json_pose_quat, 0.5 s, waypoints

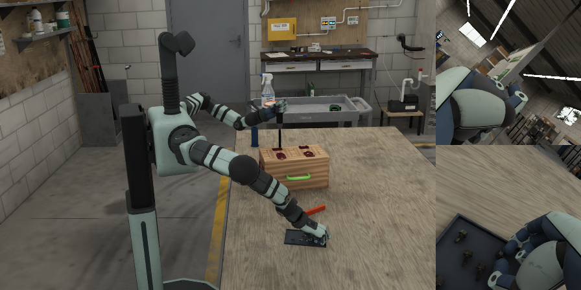R 497 -390 3, 22 19 -96, 80 -60 7, 3, tips 15 28 90, 15 50 92, 5 36 62, -8 34 55. L 574 136 373, 13 -94 31, -94 -22 -26, 0, tips 33 -53 86, 17 -31 66, 4 -27 62, -7 -24 57. Base. Camera -135 -1635 892, 20 92 -34, 97 -23 -5
{"right": {"position": [0.497, -0.390, 0.003], "rotation": [0.035, -0.883, -0.445, -0.145], "gripper": 0.003, "thumb": [0.015, 0.028, 0.090], "index": [0.015, 0.050, 0.092], "middle": [0.005, 0.036, 0.062], "ring": [-0.008, 0.034, 0.055]}, "left": {"position": [0.574, 0.136, 0.373], "rotation": [0.444, 0.385, -0.442, 0.678], "gripper": 0.000, "thumb": [0.033, -0.053, 0.086], "index": [0.017, -0.031, 0.066], "middle": [0.004, -0.027, 0.062], "ring": [-0.007, -0.024, 0.057]}, "base": [0.000, 0.000, 0.000]}

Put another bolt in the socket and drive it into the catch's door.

{"right": {"position": [0.496, -0.390, -0.001], "rotation": [0.035, -0.883, -0.445, -0.146], "gripper": 0.002}, "left": {"position": [0.573, 0.136, 0.399], "rotation": [0.441, 0.385, -0.446, 0.677], "thumb": [0.028, -0.063, 0.080], "index": [0.017, -0.036, 0.043], "middle": [0.005, -0.038, 0.043], "ring": [-0.006, -0.037, 0.042]}}
